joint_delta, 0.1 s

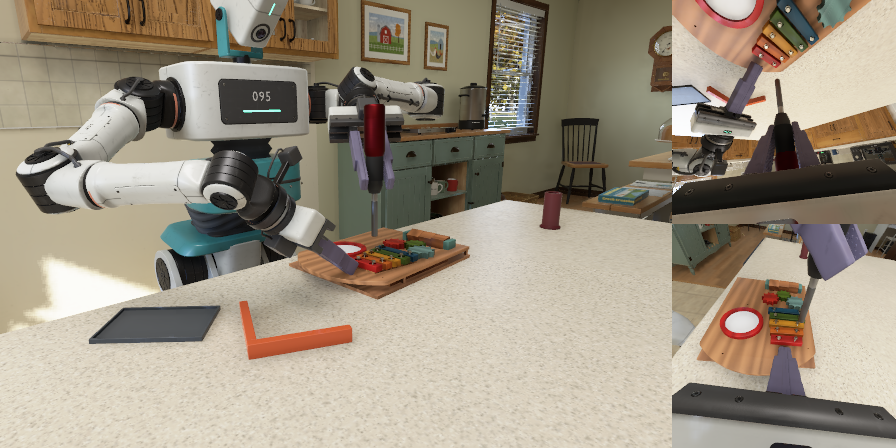R joints 59 42 -61 82 -70 66 -64, 526 -86 40, 2 77 -64, 100 -2 1, 0. L joints 89 27 -85 110 -132 60 -122, 560 -53 184, 66 -47 -59, 58 81 0, 29. Torso joints 249. Base. Camera 1026 -543 283, -73 63 -25, 66 75 -2

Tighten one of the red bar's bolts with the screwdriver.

R499499498499497500501504 L481497490500472491512471 B500500500
